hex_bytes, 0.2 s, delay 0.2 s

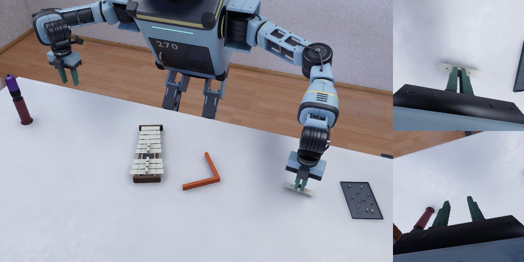R -486 792 1178, 0 100 0, 94 0 -33, 40. L 341 936 778, 0 100 0, 91 0 -42, 7. Base. Camera 965, 0 67 75, 100 0 0

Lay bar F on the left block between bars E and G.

800800800800800800A1D7D16C572A8058017BDFFF800800800
